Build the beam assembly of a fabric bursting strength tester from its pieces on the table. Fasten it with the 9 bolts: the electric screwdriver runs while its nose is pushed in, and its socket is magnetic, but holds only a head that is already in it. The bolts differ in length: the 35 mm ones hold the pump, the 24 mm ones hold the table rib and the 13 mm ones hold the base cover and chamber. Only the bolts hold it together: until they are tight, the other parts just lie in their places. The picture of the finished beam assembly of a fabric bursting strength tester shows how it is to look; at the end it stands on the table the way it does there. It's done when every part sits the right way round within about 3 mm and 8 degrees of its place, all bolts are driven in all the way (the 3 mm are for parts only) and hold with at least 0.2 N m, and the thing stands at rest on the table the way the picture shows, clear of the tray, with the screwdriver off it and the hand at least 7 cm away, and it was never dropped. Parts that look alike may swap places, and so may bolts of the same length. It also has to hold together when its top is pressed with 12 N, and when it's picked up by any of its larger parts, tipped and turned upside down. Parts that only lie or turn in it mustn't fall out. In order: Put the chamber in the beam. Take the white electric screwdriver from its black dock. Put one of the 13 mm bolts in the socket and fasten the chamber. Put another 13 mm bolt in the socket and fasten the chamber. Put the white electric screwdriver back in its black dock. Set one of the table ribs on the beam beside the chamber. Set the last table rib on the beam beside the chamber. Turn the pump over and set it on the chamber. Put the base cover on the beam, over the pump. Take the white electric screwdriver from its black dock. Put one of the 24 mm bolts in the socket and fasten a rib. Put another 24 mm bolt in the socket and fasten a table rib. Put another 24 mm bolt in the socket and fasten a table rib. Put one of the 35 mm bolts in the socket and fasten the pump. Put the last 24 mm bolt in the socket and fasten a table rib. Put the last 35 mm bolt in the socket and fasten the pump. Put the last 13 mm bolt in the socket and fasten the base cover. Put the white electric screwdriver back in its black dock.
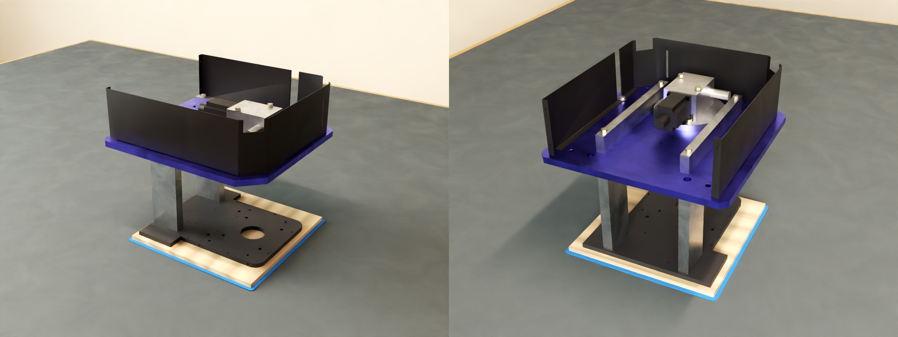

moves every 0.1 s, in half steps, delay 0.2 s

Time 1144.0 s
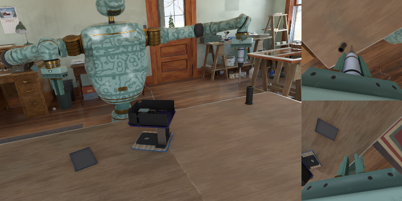C520 R390569489501600500406501533018e327525521 L631565563499600499413500548036e584518617

B500527500
B500515500
hold
hold
hold
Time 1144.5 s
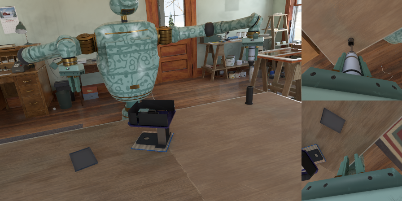C520 R403569493500600500406500533018e338525524 L645566567499600499413500548036e595518620

hold
hold
hold
hold
hold
